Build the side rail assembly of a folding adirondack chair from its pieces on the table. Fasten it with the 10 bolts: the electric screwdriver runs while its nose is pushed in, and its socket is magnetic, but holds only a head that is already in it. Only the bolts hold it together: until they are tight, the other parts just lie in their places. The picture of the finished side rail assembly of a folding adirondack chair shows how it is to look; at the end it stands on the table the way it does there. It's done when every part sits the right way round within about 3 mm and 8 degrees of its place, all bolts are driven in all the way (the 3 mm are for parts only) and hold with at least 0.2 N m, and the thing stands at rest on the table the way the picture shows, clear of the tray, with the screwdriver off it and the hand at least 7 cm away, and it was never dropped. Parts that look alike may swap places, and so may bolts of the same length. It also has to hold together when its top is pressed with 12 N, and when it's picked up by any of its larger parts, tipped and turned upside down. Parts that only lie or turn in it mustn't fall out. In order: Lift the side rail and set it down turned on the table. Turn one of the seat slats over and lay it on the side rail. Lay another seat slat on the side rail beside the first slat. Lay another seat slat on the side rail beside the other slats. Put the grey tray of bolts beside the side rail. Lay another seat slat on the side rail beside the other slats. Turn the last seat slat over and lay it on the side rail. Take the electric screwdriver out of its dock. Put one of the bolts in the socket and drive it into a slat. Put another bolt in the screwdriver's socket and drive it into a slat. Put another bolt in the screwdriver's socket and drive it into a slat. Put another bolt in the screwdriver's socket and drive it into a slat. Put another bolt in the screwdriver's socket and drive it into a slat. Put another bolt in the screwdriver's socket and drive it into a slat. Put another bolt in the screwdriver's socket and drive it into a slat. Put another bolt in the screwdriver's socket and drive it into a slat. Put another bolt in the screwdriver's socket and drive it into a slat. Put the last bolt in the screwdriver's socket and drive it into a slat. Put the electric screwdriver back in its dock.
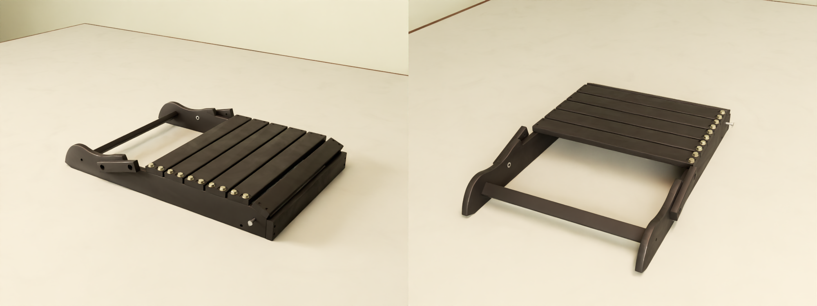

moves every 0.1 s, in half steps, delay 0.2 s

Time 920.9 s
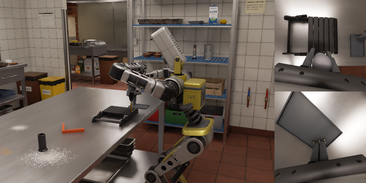C514 R490662786499600501414500448002e558602808 L483624713464590523555501583035e469569636

R491458453470528505500 L502502498
R483460431457540509500
R477464416445548510500e519506506 L500502500
R474468406437552511500
R470472405432552505500
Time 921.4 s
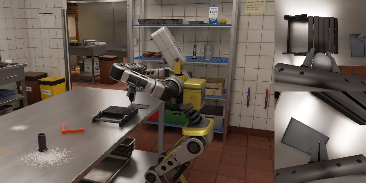C514 R486652772489595472404482477002e561602809 L483625713464590523555501583035e469570636

R466476407430550499500 L500500500
R458482410429546494500
R452488411431540491500 L500502500
R448492411439532492500
R448496413453524493500
